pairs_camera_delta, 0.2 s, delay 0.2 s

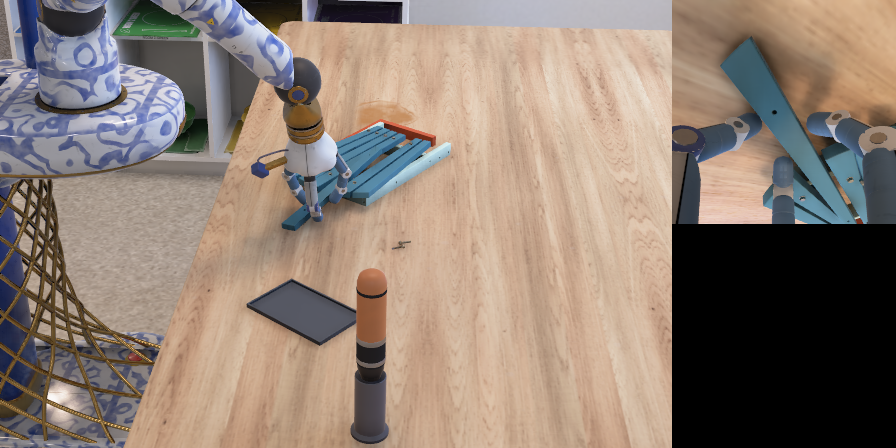R -29 -37 1893, 12 72 68, 7 -69 72, 42, tips 0 -29 147, 26 15 147, -24 13 146. Base. Camera 903, 0 -88 -48

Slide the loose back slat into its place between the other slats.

position x=-2 y=-15 z=-12 rotation rx=+0.2 ry=-0.3 rz=+0.4 grip=+10 thumb thumb_x=+0 thumb_y=-6 thumb_z=+0 index index_x=+4 index_y=+2 index_z=+0 middle middle_x=-7 middle_y=+6 middle_z=+1 | base forward=+0 left=+0 turn_left=+0.0
